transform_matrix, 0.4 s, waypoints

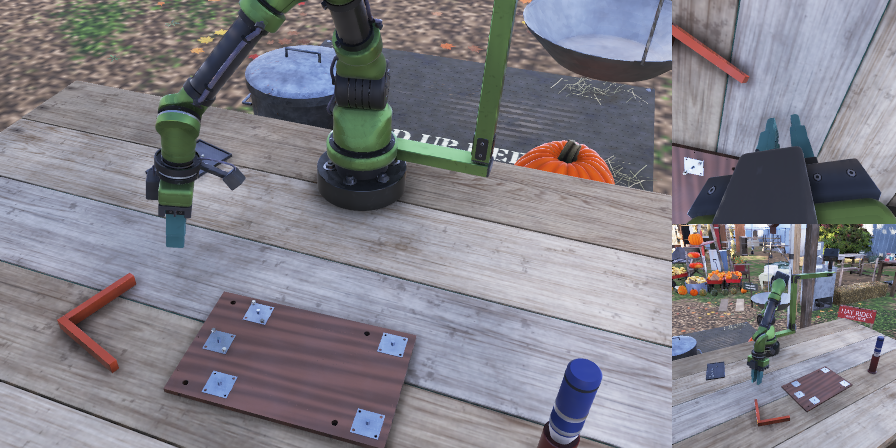R 308 -214 815, 9 -16 -98, -89 -46 0, 20. Camera 966 331 1502, -72 -29 -64, -36 93 -1
matrix: 0.454 -0.887 0.086 0.308 -0.872 -0.462 -0.163 -0.214 0.184 -0.001 -0.983 0.815; gripper: 0.020

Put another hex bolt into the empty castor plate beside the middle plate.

matrix: 0.809 -0.588 -0.002 0.231 -0.588 -0.809 -0.001 -0.265 -0.001 0.002 -1.000 0.813
